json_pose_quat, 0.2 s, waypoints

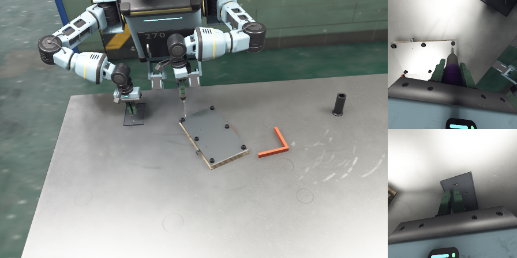R 396 -170 69, 3 7 -100, -11 -99 -7, 8. L 439 67 219, 0 0 -100, -99 -17 0, 34. Base. Camera 1749 168 1287, -70 -4 -71, 2 100 -8
{"right": {"position": [0.396, -0.170, 0.069], "rotation": [0.035, -0.998, 0.055, -0.015], "gripper": 0.008}, "left": {"position": [0.439, 0.067, 0.219], "rotation": [0.001, 0.764, -0.646, 0.003], "gripper": 0.034}, "base": [0.000, 0.000, 0.000]}

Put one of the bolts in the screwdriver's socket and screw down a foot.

{"right": {"position": [0.385, -0.173, 0.065], "rotation": [0.005, -0.978, 0.210, -0.006], "gripper": 0.009}, "left": {"position": [0.438, 0.067, 0.219], "rotation": [-0.001, 0.764, -0.646, 0.001], "gripper": 0.000}}
